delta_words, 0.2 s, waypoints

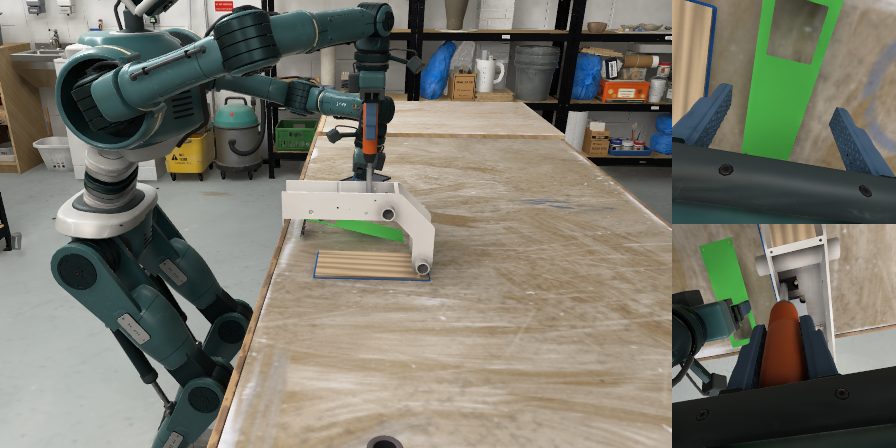R 69 271 1117, 0 100 1, -4 1 -100, 29. L 44 457 1252, -23 97 1, 3 0 100, 90. Base. Camera 560, 0 39 92, 100 0 0

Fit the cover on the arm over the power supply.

R up 23 near 4 tipaway 0 close 29 L left 4 down 14 tipaway 0 B500500500
